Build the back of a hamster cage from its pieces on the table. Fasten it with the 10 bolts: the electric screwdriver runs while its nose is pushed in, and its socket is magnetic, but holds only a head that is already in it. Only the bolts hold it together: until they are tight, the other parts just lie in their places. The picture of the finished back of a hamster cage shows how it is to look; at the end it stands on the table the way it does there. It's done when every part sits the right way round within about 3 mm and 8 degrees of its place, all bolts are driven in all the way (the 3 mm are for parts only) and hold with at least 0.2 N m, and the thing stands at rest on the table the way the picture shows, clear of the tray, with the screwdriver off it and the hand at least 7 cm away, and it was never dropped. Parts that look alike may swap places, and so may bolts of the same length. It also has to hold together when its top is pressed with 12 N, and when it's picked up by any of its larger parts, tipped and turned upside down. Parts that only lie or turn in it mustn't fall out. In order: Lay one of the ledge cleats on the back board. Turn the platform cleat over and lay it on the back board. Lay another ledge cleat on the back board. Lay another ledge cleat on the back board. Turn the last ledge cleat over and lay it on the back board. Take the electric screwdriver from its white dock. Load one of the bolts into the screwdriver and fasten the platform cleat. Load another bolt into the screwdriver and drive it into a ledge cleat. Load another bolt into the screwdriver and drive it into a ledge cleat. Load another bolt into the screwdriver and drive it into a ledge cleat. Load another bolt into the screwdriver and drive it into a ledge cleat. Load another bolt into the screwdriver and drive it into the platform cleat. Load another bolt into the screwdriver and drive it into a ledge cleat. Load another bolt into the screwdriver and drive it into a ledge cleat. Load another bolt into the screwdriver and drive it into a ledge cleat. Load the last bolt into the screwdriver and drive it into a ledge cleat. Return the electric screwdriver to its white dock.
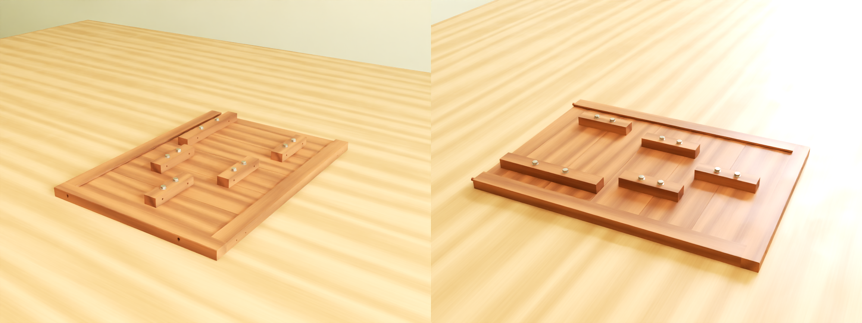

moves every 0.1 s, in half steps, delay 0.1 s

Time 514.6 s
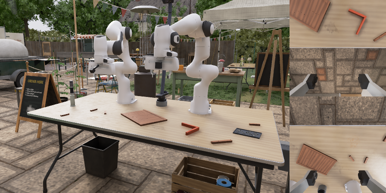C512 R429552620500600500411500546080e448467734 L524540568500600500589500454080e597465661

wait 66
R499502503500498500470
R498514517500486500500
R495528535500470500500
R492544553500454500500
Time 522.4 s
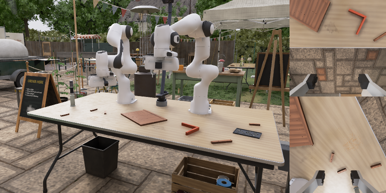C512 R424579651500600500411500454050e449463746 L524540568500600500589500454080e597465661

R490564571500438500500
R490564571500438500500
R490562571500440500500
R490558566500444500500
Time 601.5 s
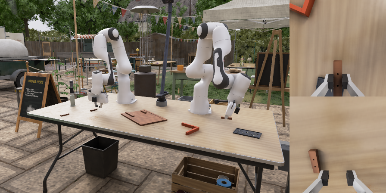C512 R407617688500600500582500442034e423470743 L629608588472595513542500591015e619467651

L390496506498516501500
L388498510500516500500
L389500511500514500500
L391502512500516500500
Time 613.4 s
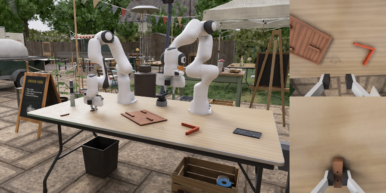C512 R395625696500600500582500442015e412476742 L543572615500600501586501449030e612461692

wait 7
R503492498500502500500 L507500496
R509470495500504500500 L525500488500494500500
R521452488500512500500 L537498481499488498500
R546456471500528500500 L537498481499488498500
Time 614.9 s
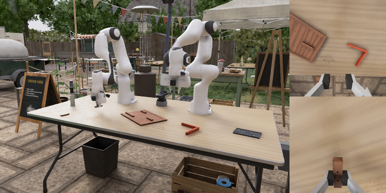C512 R409615688500600500561500421015e427469743 L551571611499600500590501456030e613461694

R587484447499550498500
R588486444500550500500
R586490445500550500500
R586490445500550500500
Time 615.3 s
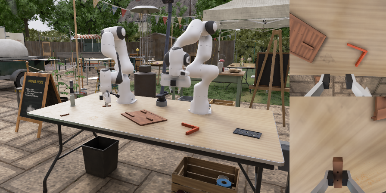C512 R430611676500600501523501403015e437467738 L551571611500600500590500456030e613461694

R585492444499550498500
R587498443499550498500
R590502443499550498500
R590504443498550501500
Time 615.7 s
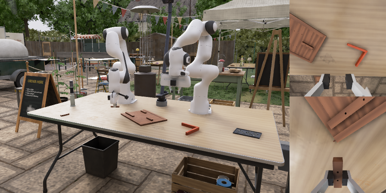C512 R446610665500600500489500401015e441468733 L551571611500600500590500456030e613461694

R591506445498550501500
R591508445500550500500
R591506445499550498500
R590504443497552499500
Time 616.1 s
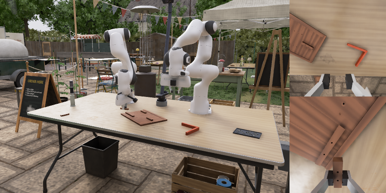C512 R465611654500600500453500412015e445473724 L551571611500600500590500456030e613461694

R588504444498550501500
R583506447500546500500
R572510456500542500500
R553520467497532499500
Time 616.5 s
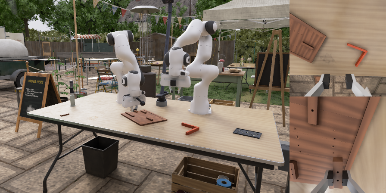C512 R484613642500600500424501435015e452478715 L551571611500600500590500456030e613461694

R534530478497520499500
R512532489
R502526496
R496514498
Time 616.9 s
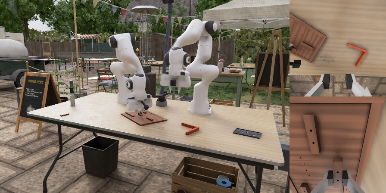C512 R492619637501600500414500449015e457484708 L551571611500600500590500456030e613461694

hold
hold
hold
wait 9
R500504500
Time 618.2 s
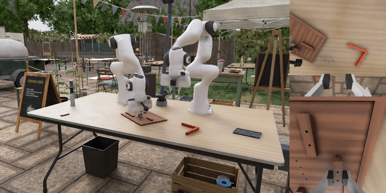C512 R492620637501600499414500448015e457485708 L551571611499600500590500456030e613461694

R500508500
R497510499
R497510499
R500508500
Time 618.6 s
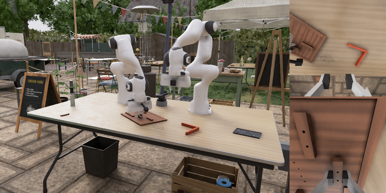C512 R491621637501600499414500448015e457485707 L551571611499600500590500456030e613461694

R500506500
R499504498
R499504498
R500504500
